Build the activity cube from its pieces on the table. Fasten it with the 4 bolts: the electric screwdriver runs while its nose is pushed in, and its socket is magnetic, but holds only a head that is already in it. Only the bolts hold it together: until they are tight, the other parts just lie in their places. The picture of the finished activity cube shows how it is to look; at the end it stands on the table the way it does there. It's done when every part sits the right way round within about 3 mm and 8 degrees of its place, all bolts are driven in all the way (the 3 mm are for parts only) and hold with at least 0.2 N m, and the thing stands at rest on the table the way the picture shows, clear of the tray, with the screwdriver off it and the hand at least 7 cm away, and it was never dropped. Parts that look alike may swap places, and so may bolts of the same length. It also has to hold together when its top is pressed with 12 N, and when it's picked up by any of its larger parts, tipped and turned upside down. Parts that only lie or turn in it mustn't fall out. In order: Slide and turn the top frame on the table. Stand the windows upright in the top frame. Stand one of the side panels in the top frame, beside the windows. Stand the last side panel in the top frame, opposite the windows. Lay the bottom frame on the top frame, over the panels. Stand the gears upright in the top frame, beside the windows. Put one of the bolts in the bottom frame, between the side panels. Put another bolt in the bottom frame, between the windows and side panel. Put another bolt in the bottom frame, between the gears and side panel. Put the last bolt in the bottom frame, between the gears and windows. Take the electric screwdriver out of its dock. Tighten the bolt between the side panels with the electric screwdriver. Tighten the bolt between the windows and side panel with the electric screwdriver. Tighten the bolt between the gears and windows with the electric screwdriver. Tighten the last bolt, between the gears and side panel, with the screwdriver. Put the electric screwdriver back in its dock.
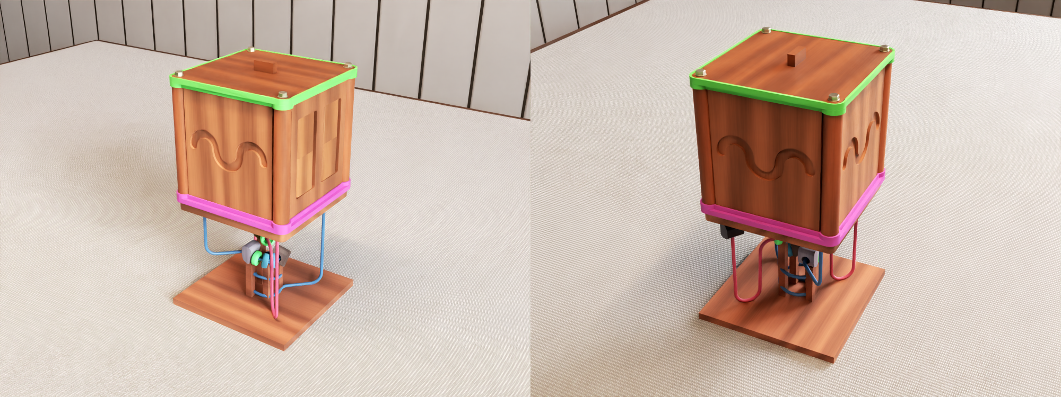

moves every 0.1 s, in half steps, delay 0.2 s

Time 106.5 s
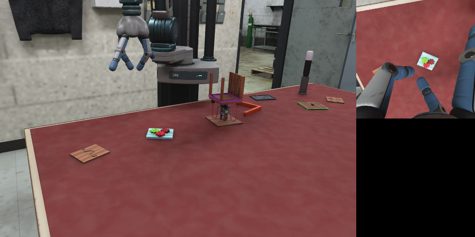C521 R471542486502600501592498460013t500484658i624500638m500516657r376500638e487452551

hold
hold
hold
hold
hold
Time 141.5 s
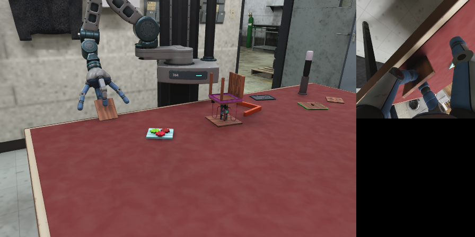C521 R431589525532577445538436433000t500495657i597500656m500514658r403500656e421473577

R501480498
R501472498
R507462490
R513452482
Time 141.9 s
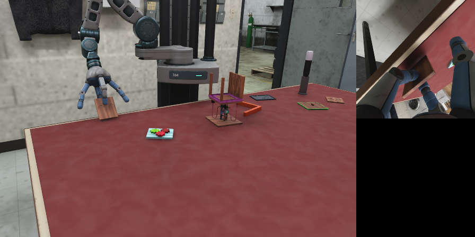C521 R431588525532577445538436433000t500495657i597500656m500514658r403500656e423471577

R518450471
R520452465
R517462468
R512474479
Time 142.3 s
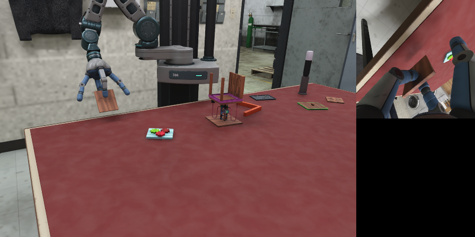C521 R433578522532577445538436433000t500495657i597500656m500514658r403500656e431464576

R507488490
R502496497
R501500498
hold
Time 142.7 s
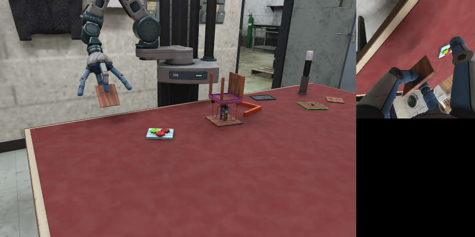C521 R435572517532577445538436433000t500495657i597500656m500514658r403500656e438461574

Re507500490
hold
B499500502
R507500497500498500500 B496500513
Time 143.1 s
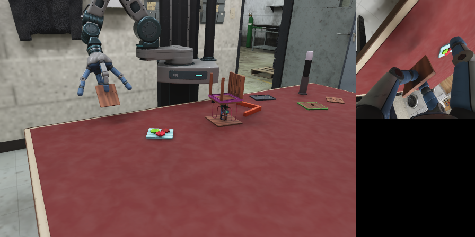C521 R436572517532577444538436433000t500495657i597500656m500514658r403500656e438461573

R522498486500494500500 B490500531
R542498471500488500500 B485499548
R550500471500486500500 B482499558
R542500478500490500500 B481499559
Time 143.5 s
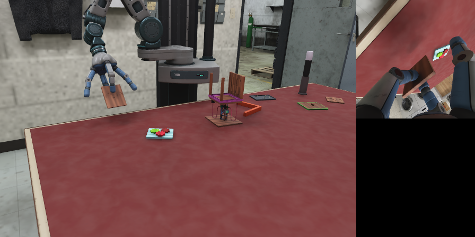C521 R445572513537577448544436437000t500495657i597500656m500514658r403500656e441461571

R521500491 B482499553
R499498502 B486499542
R474500509500506500500 B491500525
R452500513500510500500
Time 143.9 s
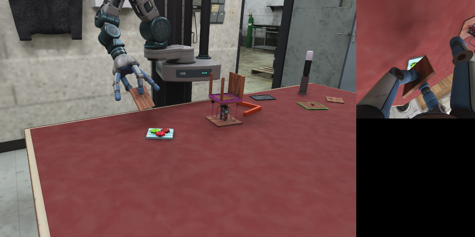C521 R471572509548577458558436449000t500495657i597500656m500514658r403500656e453460563

R444500517500512500500
R455500515500510500500
R477500508500506500500
R493500503
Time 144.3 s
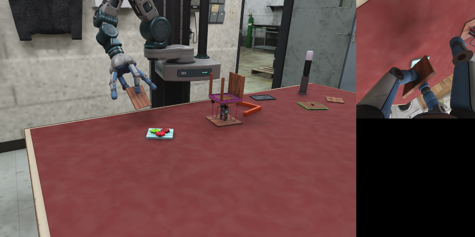C521 R464572513546577456556436447000t500495657i597500656m500514658r403500656e452461567

hold
hold
hold
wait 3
R503496500
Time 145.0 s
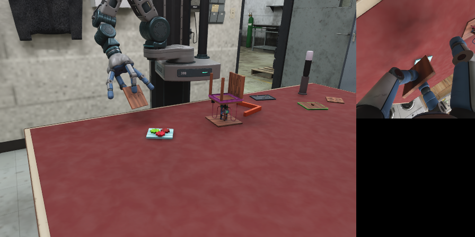C521 R462572513545577455555436446000t500495657i597500656m500514658r403500656e450461568

R510486500503502502500
R521472498507504505500
R538454498513506506500
R554442496516508509500
R567436496515508510500
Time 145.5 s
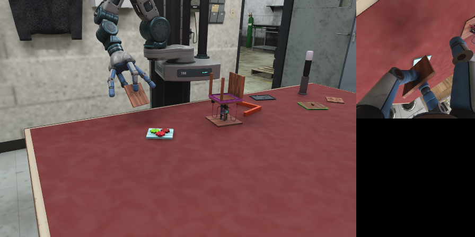C521 R464570513544578456555438444000t500495657i597500656m500514658r403500656e456458569

R575438494515508510500
R582444494516508509500
R588448493516508509500
R588450493513508509500
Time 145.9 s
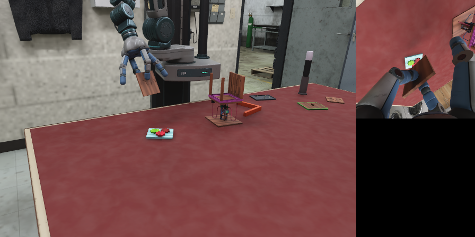C521 R475558512536585462555447435000t500495657i597500656m500514658r403500656e481451578

R589454495513508509500
R592458494513508509500
R593460492511508508500
R596462492511508508500
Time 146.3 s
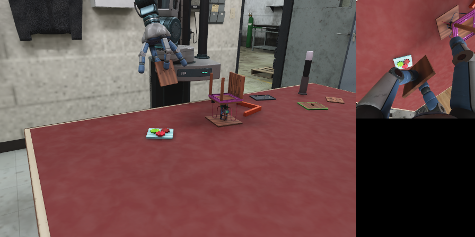C521 R494547511528591469553458426000t500495657i597500656m500514658r403500656e501453588

R595466494513508509500
R595470494512508511500
R595472494510508510500
R595472494510508510500
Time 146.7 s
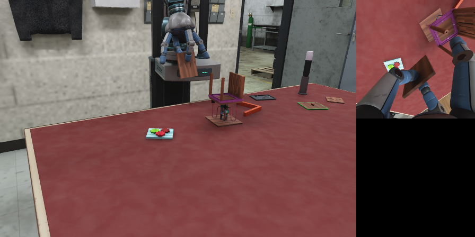C521 R516537509518595477550470419000t500495657i597500656m500514658r403500656e510454592

R596476492512510511500
R601480493512510514500
R598486493514512515500
R592494494516512516500
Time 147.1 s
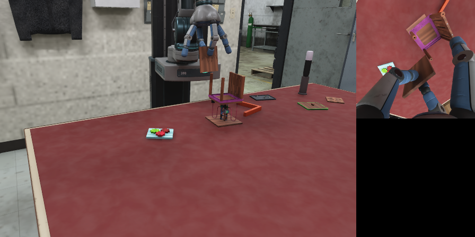C521 R534532508511598483547480414000t500495657i597500656m500514658r403500656e516453587

R578504494513512516500
R557514496508510513500
R533518499504506508500t500513492
R513514499503502502500
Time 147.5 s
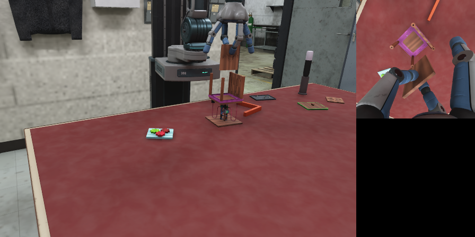C521 R556530507497600495539496408000t500495657i597500656m500514658r403500656e529451575

R503510500
R500504500500500500500
hold
R500500500
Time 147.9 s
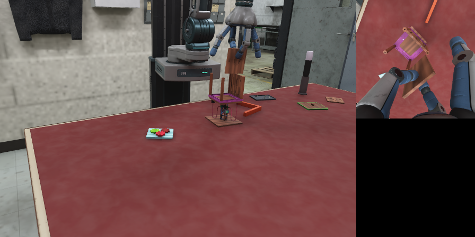C521 R560533507493600498536500407000t500495657i597500656m500514658r403500656e533451570

hold
R498500499e481500492
hold
hold
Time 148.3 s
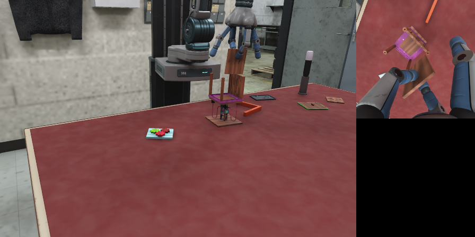C521 R560534507493600498536500407000t500495657i597500656m500514658r403500656e533451570

hold
hold
hold
R500502500498500499500
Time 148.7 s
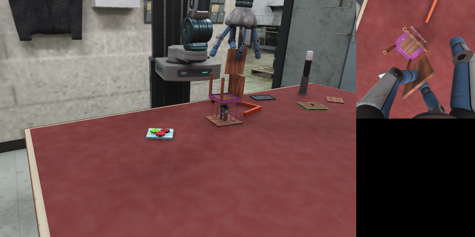C521 R560534506493600498536500407000t500495657i597500656m500514658r403500656e531451569

R499504502497500498500
R497506500497500498500
R496510502496500499500
R499512502
